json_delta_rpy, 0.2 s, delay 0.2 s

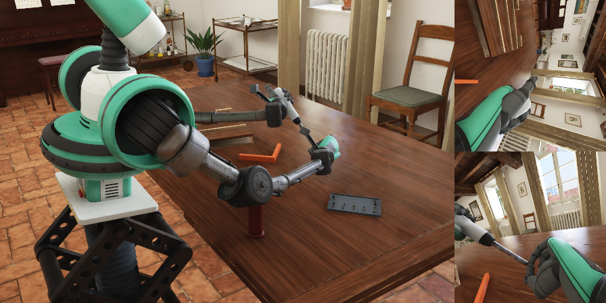R 700 20 81, 15 86 -49, 95 1 32, 0, tips 18 40 105, 19 53 107, 7 45 63, -10 43 56, -22 42 51. L 700 162 264, 89 24 40, -3 -82 57, 0, tips 69 -94 79, 21 -36 78, 5 -29 68, -11 -28 64, -27 -33 69. Base. Camera -230 -1033 706, 44 79 -41, 86 -50 -4

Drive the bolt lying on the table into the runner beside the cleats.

{"right": {"position": {"x": 0.1, "y": 0.4, "z": 0.4}, "rotation": {"roll": -0.2, "pitch": 0.3, "yaw": 0.2}}, "left": {"position": {"x": -0.8, "y": -3.0, "z": 2.7}, "rotation": {"roll": 0.7, "pitch": -2.7, "yaw": -3.1}}}
